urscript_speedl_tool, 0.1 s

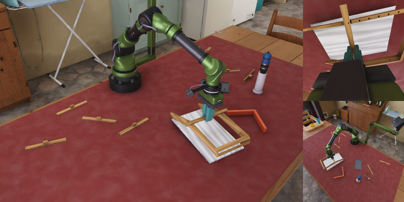R 227 684 856, 0 100 -1, 47 -1 -88, 9. Camera 771, 0 58 82, 100 -1 0

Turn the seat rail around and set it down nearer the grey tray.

speedl(in_tool([-0.003, -0.012, -0.061, -0.02, 0.01, 0.22]), a=5)
rq_move(255)
